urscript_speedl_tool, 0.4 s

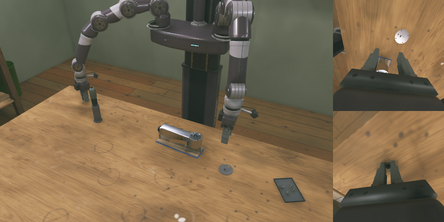R -500 842 1375, 0 100 1, 68 0 -74, 16. L 245 726 870, -4 100 0, -41 -2 -91, 52. Base. Camera 861, -1 56 83, 100 1 0

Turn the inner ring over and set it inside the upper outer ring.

speedl(in_tool([-0.001, 0.001, -0.011, 0.00, 0.00, 0.00]), a=5) # right
rq_move(255) # right
speedl(in_tool([-0.015, -0.005, -0.004, 0.00, 0.02, -0.14]), a=5) # left
rq_move(165) # left
set_base([0.000, 0.000, 0.000])
